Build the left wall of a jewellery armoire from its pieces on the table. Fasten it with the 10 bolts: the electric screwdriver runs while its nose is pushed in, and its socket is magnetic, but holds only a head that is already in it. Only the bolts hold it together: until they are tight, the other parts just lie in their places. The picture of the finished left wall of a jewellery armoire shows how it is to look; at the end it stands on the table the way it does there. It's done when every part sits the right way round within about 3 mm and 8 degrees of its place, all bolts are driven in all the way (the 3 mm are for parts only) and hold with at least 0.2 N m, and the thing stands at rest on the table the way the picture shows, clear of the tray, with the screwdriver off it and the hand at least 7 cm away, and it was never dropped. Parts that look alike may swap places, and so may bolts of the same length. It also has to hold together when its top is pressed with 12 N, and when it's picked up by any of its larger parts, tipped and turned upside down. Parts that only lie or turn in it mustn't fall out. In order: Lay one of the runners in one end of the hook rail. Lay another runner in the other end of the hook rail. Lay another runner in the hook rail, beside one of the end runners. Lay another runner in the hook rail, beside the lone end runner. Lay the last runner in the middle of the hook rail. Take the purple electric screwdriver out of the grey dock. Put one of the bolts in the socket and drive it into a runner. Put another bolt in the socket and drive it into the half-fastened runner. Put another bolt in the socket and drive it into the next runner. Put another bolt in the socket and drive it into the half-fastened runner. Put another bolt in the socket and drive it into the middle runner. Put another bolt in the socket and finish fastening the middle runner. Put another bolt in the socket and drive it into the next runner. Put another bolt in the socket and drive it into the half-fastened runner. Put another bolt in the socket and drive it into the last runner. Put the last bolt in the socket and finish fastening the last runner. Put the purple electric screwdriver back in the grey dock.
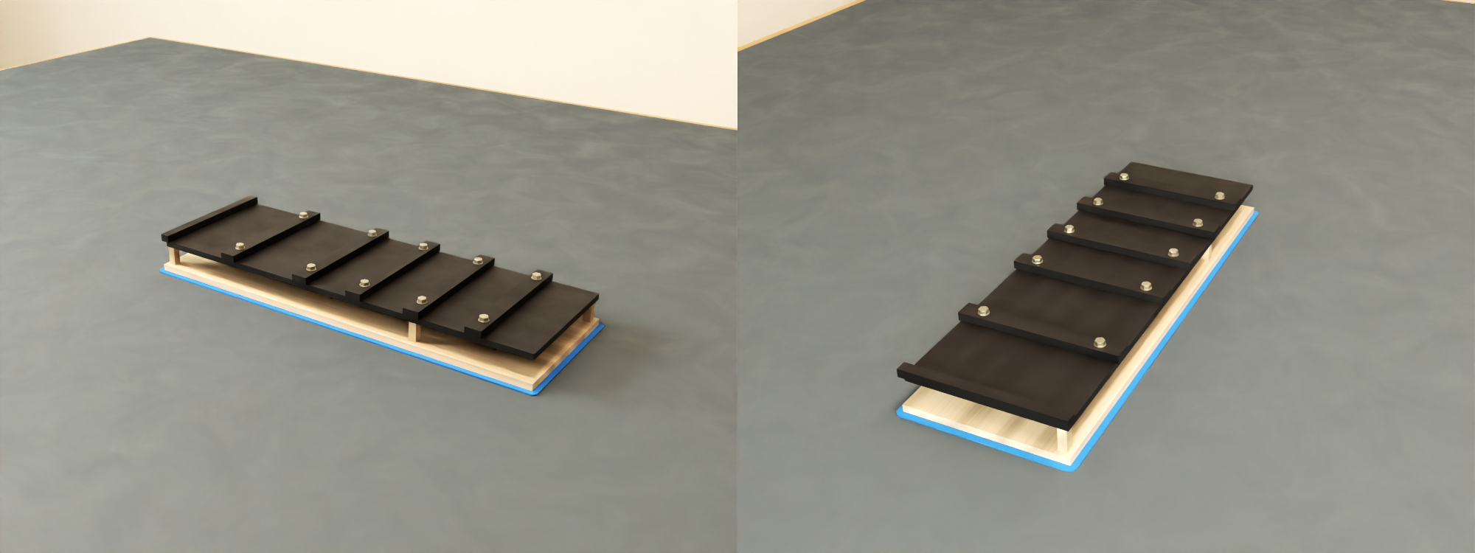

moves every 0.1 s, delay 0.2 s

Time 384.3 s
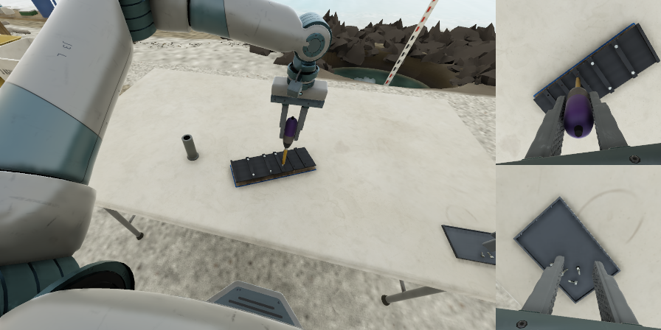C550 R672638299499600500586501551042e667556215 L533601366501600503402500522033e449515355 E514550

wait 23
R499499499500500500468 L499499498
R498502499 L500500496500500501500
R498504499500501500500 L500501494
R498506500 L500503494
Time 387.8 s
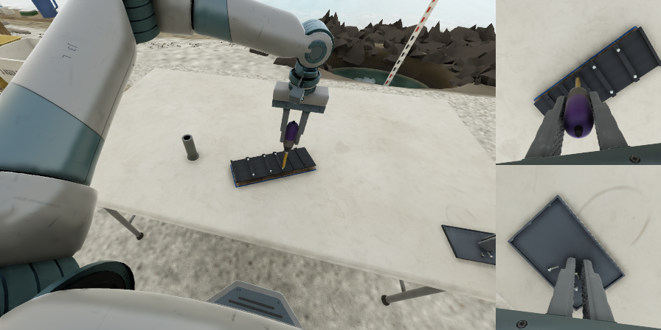C550 R672643299499600499586501551010e667557217 L533603365500600503402499522033e450516355 E514550

R499500499500500499490 L498505498
L499504498
R498500499500500500500 L501499498
L502499499
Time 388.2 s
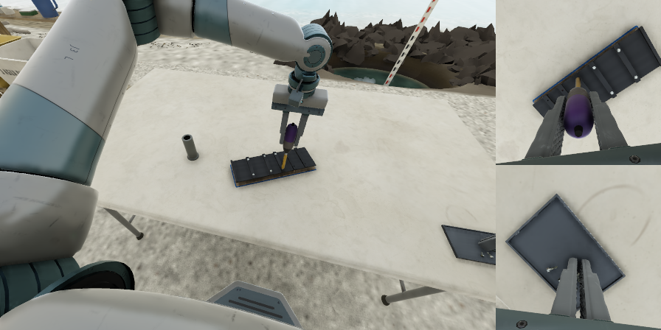C550 R672644299500600500586501551006e667557216 L533605364500600503402499522033e450517355 E514550

R499499500 L501499500
R500498503 L500499501
R501498506 L498499501
R501499508 L497499500
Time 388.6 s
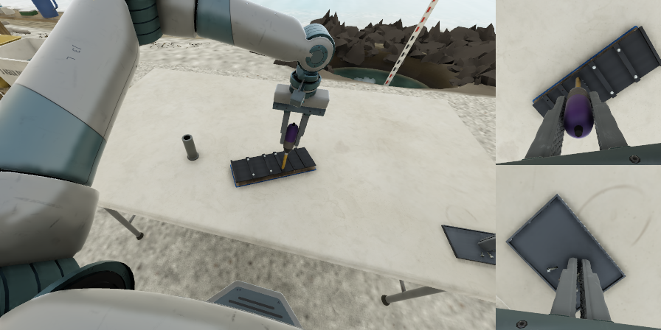C550 R672644299500600500586501551006e667557216 L533605364499600503402498522033e451517355 E514550

R501500507 L496499499
L497499498
R499500502500500500514 L498499498
R499500501501500500505 L499499497
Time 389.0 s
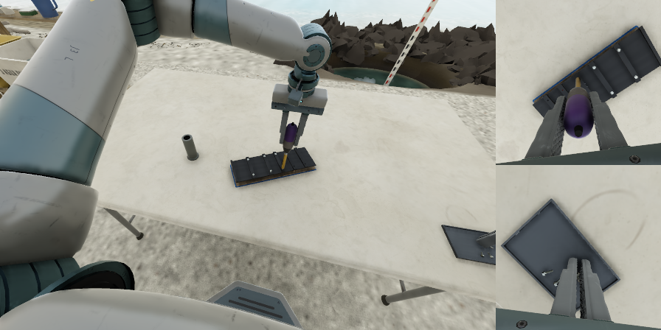C550 R672644301499600499586501550006e667558219 L533605365500600502402499522033e450517355 E514550

L500500497
L500500498
R500499498 L499501500
R501499495 L499501500
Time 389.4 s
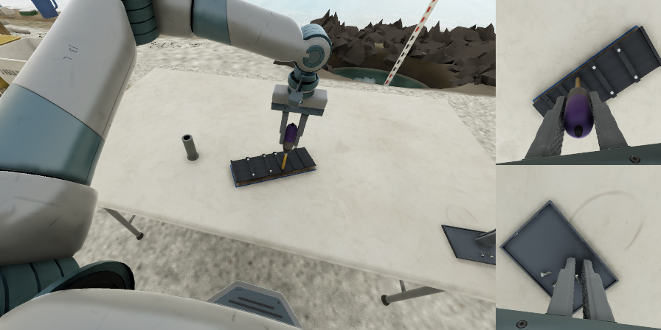C550 R673644302499600500586501550011e667558219 L533605364500600503402499522033e450517355 E514550

R503499492
R505499488
R506499487
R505498489
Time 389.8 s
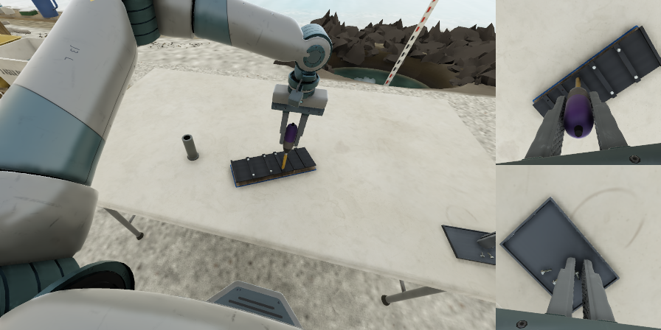C550 R673644301499600500586501550011e667558218 L533605364500600503402499522033e450517355 E514550

R504498492
R502499495
hold
R499500499
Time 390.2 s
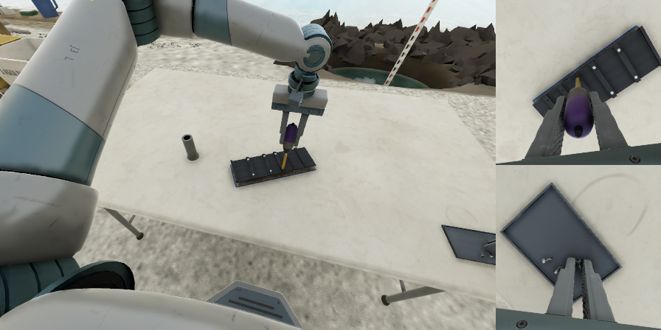C550 R675644297499600500586501550011e667557215 L533605365500600503402499522033e450517355 E514550

R498499499499500499489
hold
hold
hold
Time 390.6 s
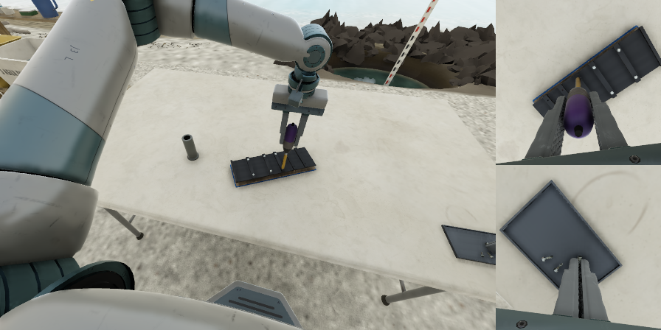C550 R676644297500600500586500550002e667557214 L533605365500600503402499522033e450517355 E514550

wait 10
R500496500
R501490500 L499503500
R498478502501499501500 L499504501
R492465505501498502500 L498505501
R480459512501496504500 L498505500
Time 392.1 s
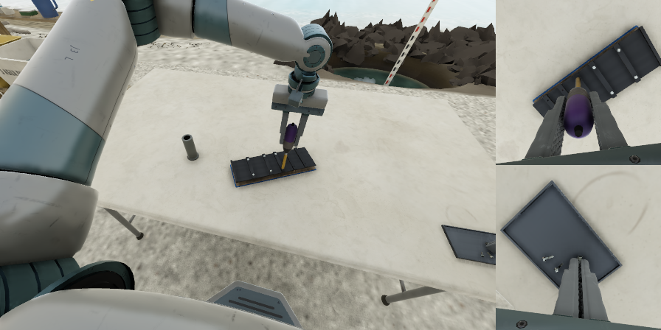C550 R676643297500600499586500550002e667557215 L533605365500600503402499522033e450517355 E514550

R466464521502494507500 L498505500
R454476529502492510500
R449487536503490511500
R448493538504490512500e501505534
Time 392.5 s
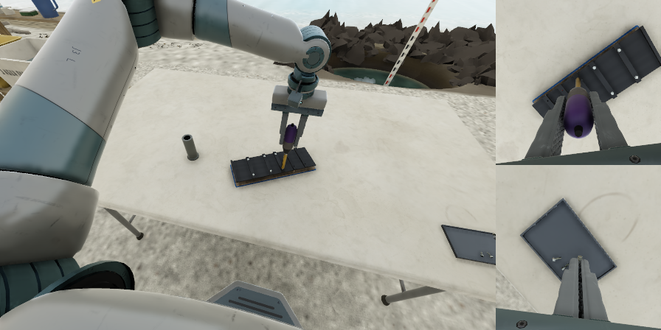C550 R670631301496600501584503554002e667555216 L533605365500600503402499522033e450518356 E514550

R448496538505490512500 L498504500
R448496537505490512500 L498504500500501500500
R446497538506490512500e499507535
R445496540506490512500 Le502504498
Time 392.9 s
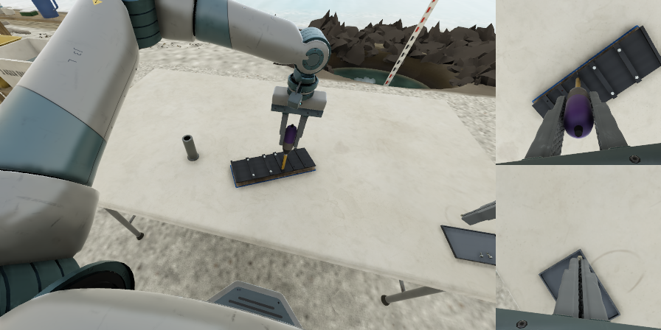C550 R653629313482598503576512564002e668558226 L533607365500600502402499522033e450519356 E514550

R445496540507490512500
R446495539507490512500
R448496537507490511500
R449496538508491511500
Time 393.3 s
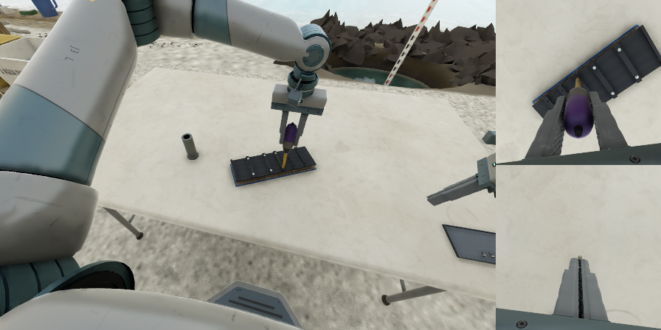C550 R634626327468594507566517573002e667559238 L533605365500600502403500523033e450517355 E514550

R447495539508491511500 L498504499
R446495540508491511500
R445496540509491511500e487514540
R445497539509491511500 L498503500
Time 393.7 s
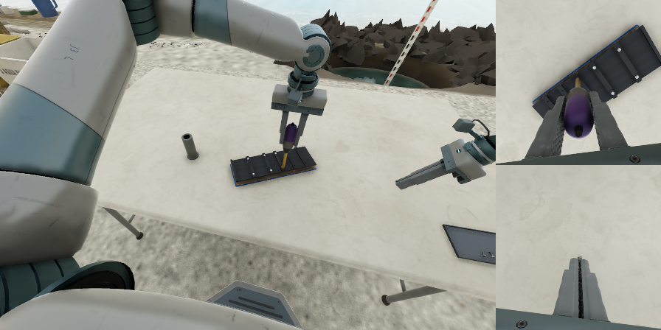C550 R616625340454588510554519582002e664563250 L533605365500600502403500523033e450517355 E514550

R447495538510492511500
R447494537510492511500
R447493536510493511500 L499503500
R446494536510493511500
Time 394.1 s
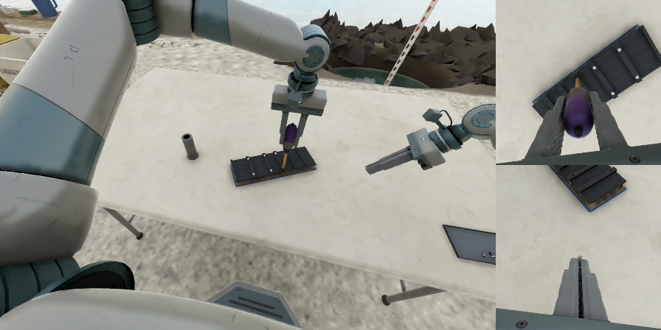C550 R597624354442580512542517589002e660568264 L533605365500600502403500523033e450517355 E514550

R446494537510493511500e477518536
R448494536510493510500
R452493535510494509500 L498504500
R459494531509495508500
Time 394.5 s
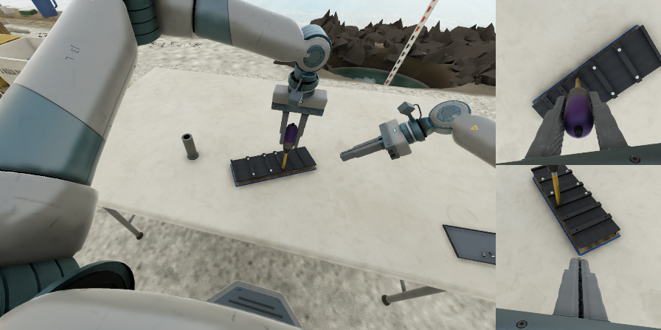C550 R579622367430570515531511594002e653574276 L533605365500600502403499523033e451517355 E514550

R466495526508496507500
R474496519506498505500
R481497513504499503500 L499504499
R488498508503499502500
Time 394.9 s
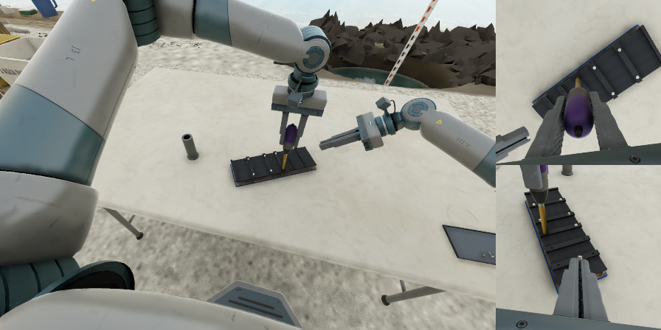C550 R564621378422561517524504597002e645580286 L533606365500600502403500523033e451517355 E514550

hold
hold
L499503500
hold
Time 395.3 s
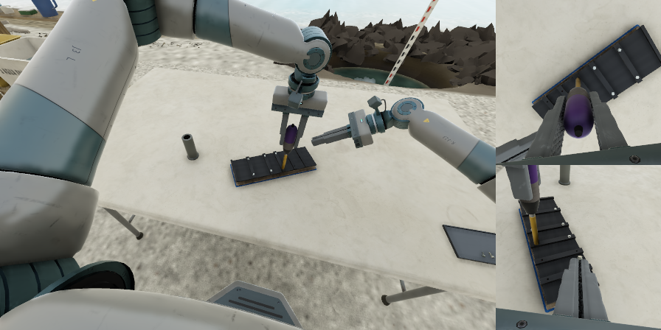C550 R559620382420557518522500598002e641582289 L533606364500600503403499523033e451517355 E514550

hold
hold
L499504500
L499503500
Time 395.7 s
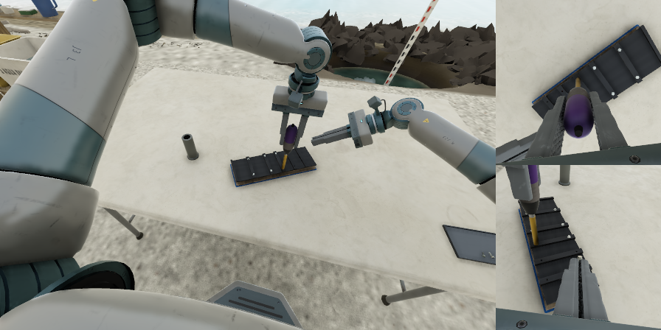C550 R559620382420557518522500598002e641582289 L533606364500600502403499522033e451517355 E514550

hold
hold
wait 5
L497501499500500498500
L495499499499500496500
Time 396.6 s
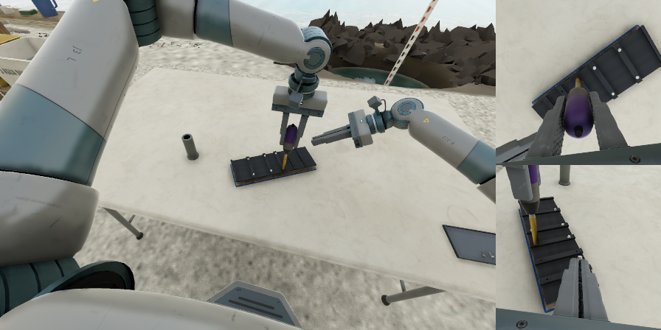C550 R559620382420557518522500598002e641582289 L533606365500600502403499523033e451517355 E514550

L491499500498500491500
L486501501497500487500
L481502503496500482500
L478503505495500480500
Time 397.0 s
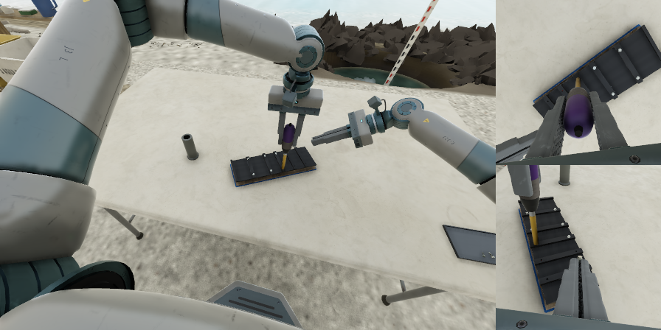C550 R559620382420557518522500598002e641582289 L531605365505600502403505523033e447518355 E514550

L477504506494500480500
L479505505495500481500
L484500504496500485500
L491491502e476509495
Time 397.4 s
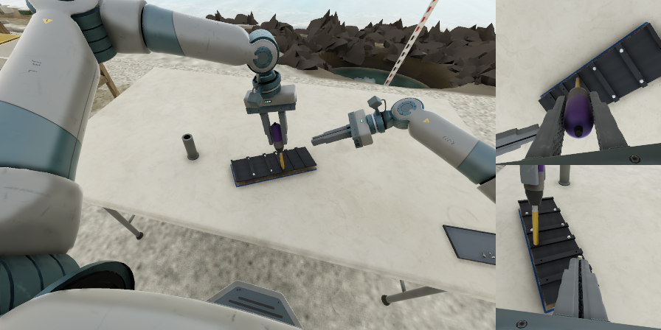C550 R559620382420557518522500598002e642582289 L525606366529596496407529522033e425525356 E514550

L498477503
L504463505500500499500
L512457512500500498500
L520458522500500497500e520488503
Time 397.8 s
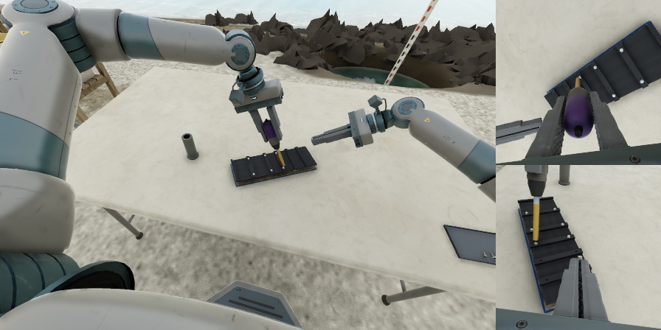C550 R559620382420557518522500598002e642582289 L522604367538592493410539521033e414530353 E514550

L527462530499500496500
L532464535499500495500
L533469534499500495500
L532475532500499496500
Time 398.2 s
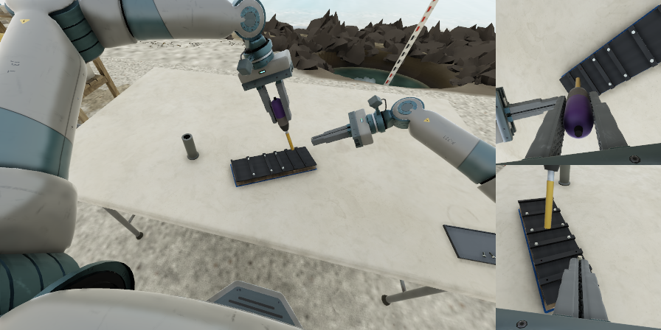C550 R559620382420557518522500598002e642582289 L529589376541591492411542521033e419525354 E514550

L528488525500499496500e532503506
L522502515
L516511506
L509513501
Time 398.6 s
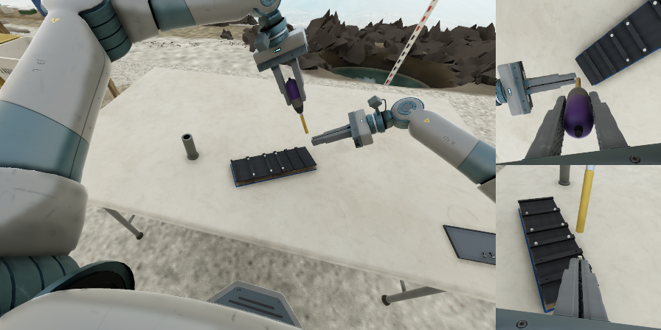C550 R559620382420557518522500598002e641582289 L540582386545589491413546520033e430525356 E514550

L505509499
hold
hold
hold
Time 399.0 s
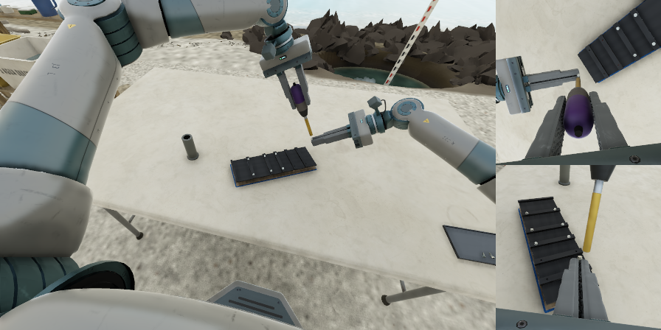C550 R559620382420557518522500598002e641582289 L543586387546589491414546520033e434528357 E514550

hold
hold
hold
hold
L499498499
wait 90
R500498500500500500505
R500497502
R500495504
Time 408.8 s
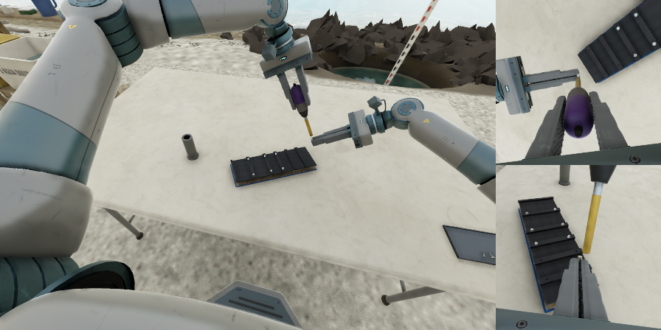C550 R559620382420557518522500598002e642582289 L543587387546589491414546520033e435528357 E514550

R499494504
R499494502
R498495500
R498496500
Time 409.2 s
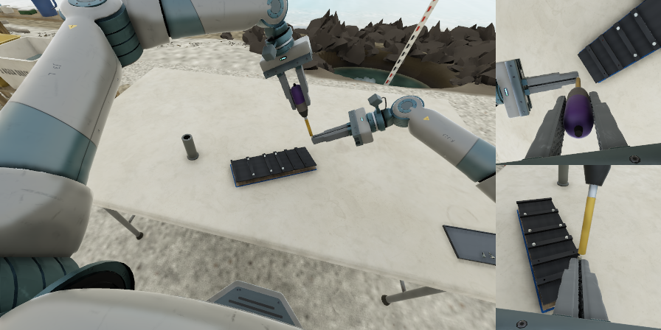C550 R559619383420557518522501598002e641582290 L543587387546589491414546520033e435528357 E514550

hold
R498498500
hold
R497498498
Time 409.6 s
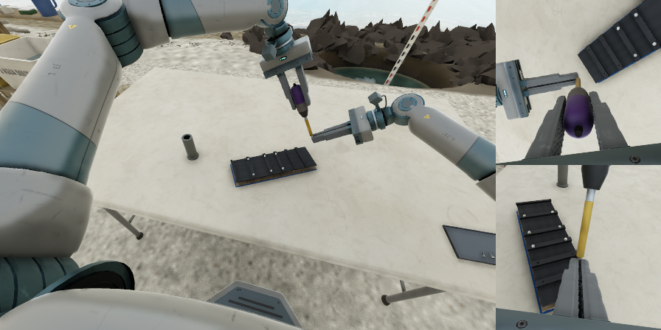C550 R559618383420557518522501598002e641581290 L543587387546589492414546520033e435528357 E514550

R497498497
R498498497
R500497499
R500498500500500500500
R499498501
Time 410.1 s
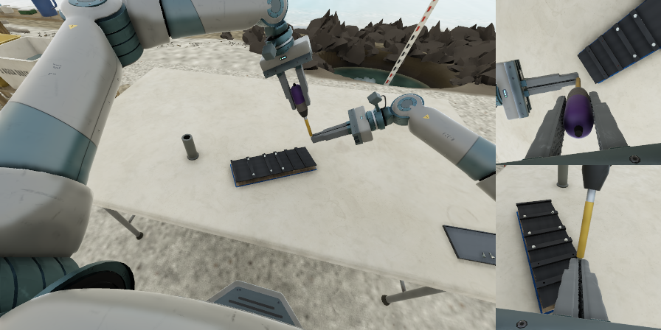C550 R559618383420557518522501598002e641581290 L543586387545589491414546520033e435528357 E514550

hold
R497496499
R497495498
R496494499
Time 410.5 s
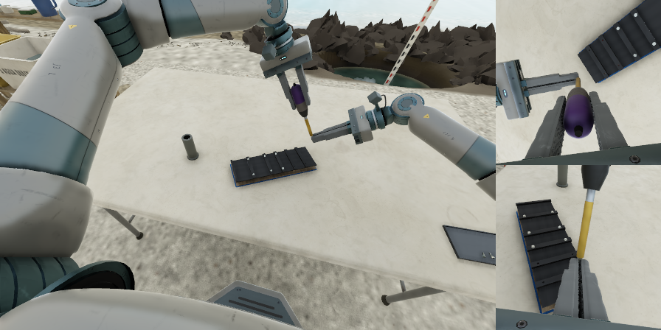C550 R559618383420558518522501598002e641581290 L543586387546589491414546520033e435528357 E514550

R496493500
R495492500
hold
R496493500501500501505
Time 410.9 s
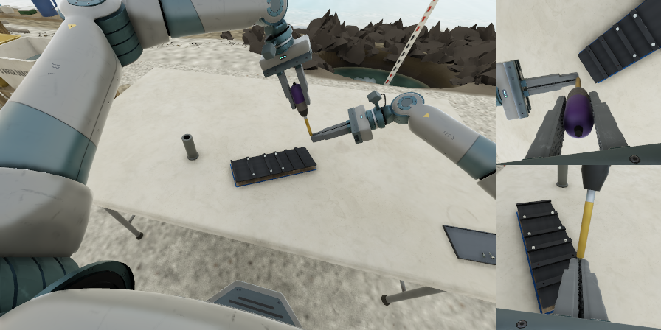C550 R558617383421558518522501597002e641580291 L543586387545589491414546520033e435528357 E514550

hold
hold
R498497499500500501500
R499499499
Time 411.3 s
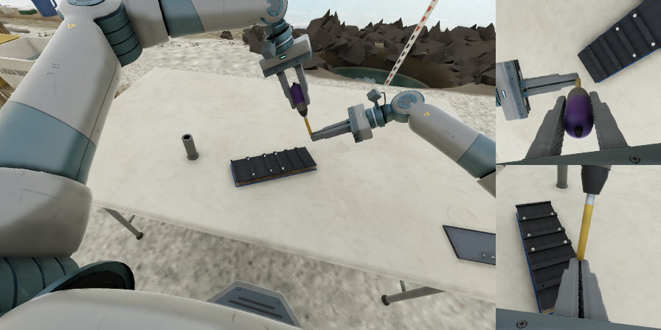C550 R558616383421558518522500597003e641580291 L543586387545589491414546520033e435528357 E514550

R500501499
R500501499
R500501499
hold
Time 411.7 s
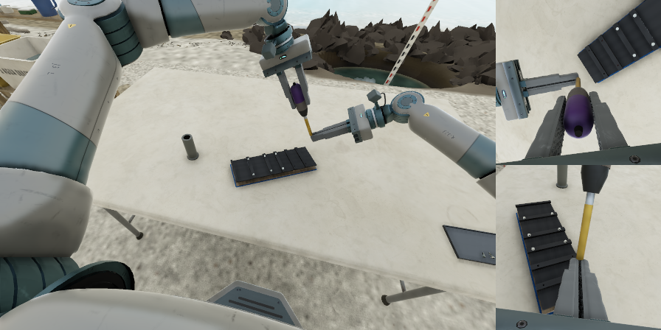C550 R558617383420558518522501597002e641580291 L543586387545589491414546520033e435528357 E514550

hold
hold
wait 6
R499499499500500500514
R499499499500500500509
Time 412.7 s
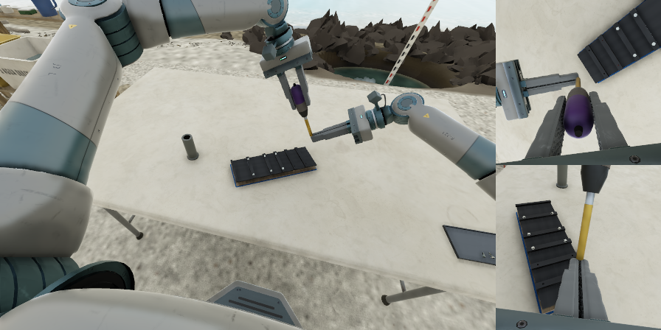C550 R558617383420557518522501597002e641581290 L543587387545589491414546520033e435528357 E514550

hold
hold
L498497499
L496492499
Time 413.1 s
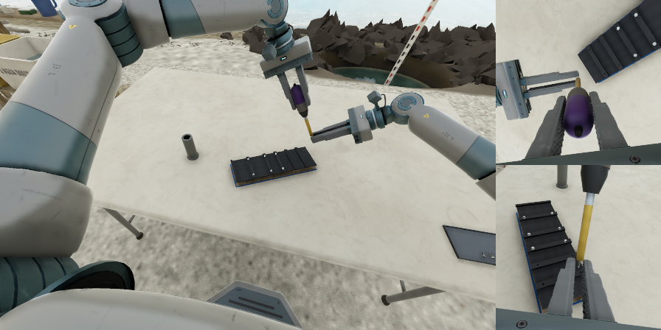C550 R558617383420557518522501597011e641581291 L543587387546589491414546520033e435528357 E514550

R500498499 L493486500
R504495497 L490483500501500504500
R511491495 L488485501502500508500
R523487491498502499500 L492494499504500514500
R534486486495504499503 L497504498505500518500
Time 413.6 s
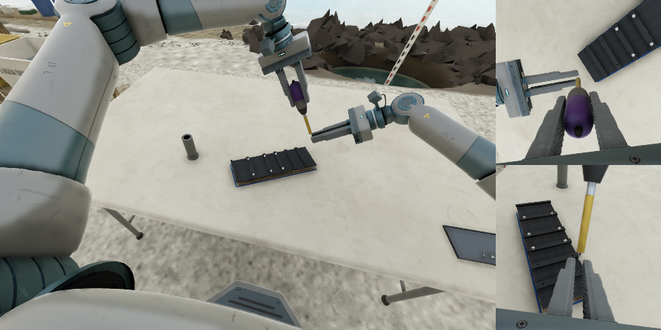C550 R559617383420557518522501597011e641581290 L542583388545589492413546520033e434526357 E514550

R544489479488508497500 L500513496506500521500e547482495
R548495471482513496500e523478475 L500516497506500522500
R549501464477517494500 L499522497506500521500
R547505460475520494505 L498526498505500519500
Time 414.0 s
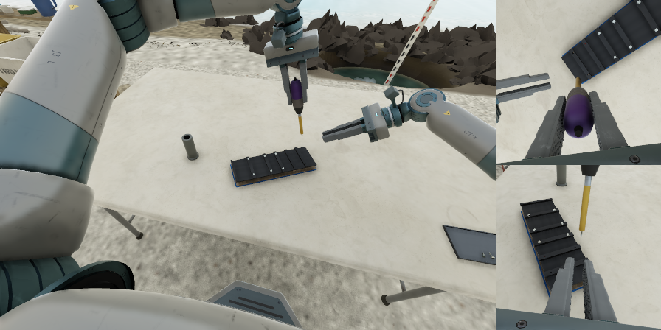C550 R567614380421559518525504597014e646577285 L540583388530595495407530521033e444520356 E514550

R546508459475521493500 L498530499504500514500
R546508460475522493500 L498528500502500508500
R546507460476522492500 L498522500
R546506460477523492505 L498515499
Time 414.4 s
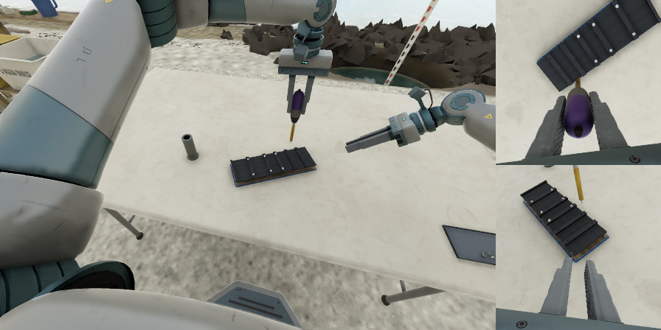C550 R584614369429568517545526585019e655569273 L540592387505600501403505523033e458518354 E514550

R546507459478524492500
R546508459479525492500 L499502498
R546509459480526492500
R546508460481526492505
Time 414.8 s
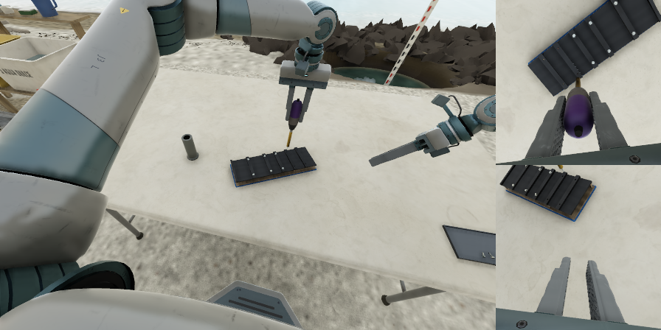C550 R603618353442580514572543555024e661563261 L539600387500600503403500523033e460521355 E514550

R546508460482527491500e508487469
R546508460483527491500
R547508460484528491500
R548509461485528491505
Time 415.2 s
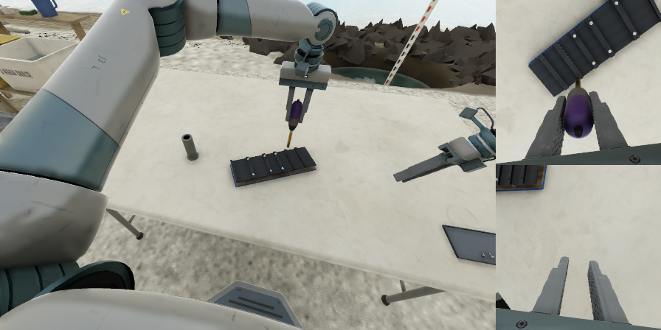C550 R619621340454588511588544519029e665559248 L540600387500600502403500523033e460522355 E514550

R547508461486529490500
R546507461487529490500
R546506459488530489500
R546505458489530489505
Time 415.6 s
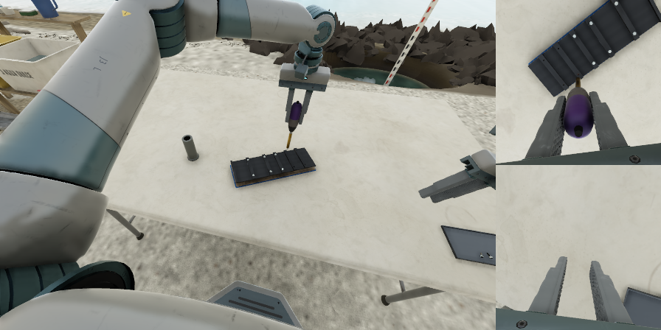C550 R636626326467594508592534480034e667557236 L540601387500600502403500523033e460522355 E514550

R546506457490530489500
R545506458491530489500
R544507460493530489500
R542507462494529489503
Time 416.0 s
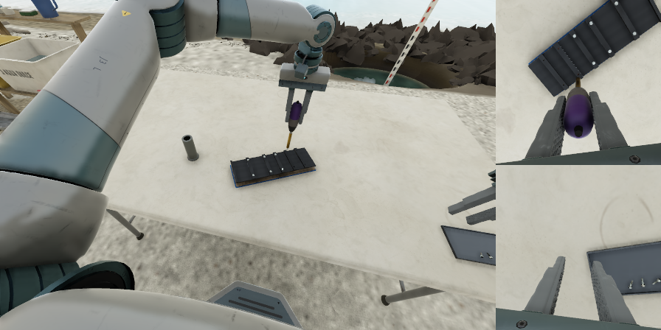C550 R653628312481598504581518444039e668555224 L540601387500600502403500523033e460522356 E514550

R538509465496525490500
R532512470497519492500e498503481
R525516477498512495500
R518517483499507497500
